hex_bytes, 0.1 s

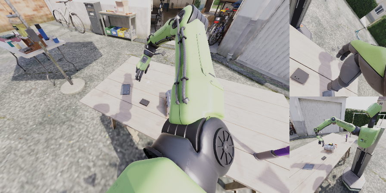R -18 426 550, -16 98 14, -52 4 -85, 76, tips 15 1 124, 23 93 125, 6 92 125, -10 40 66. Base. Head -48 50. Camera 738, 0 77 64, 100 0 0

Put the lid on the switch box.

84580A8E88278007FB353800800800800800800800800800800800800800800800800800
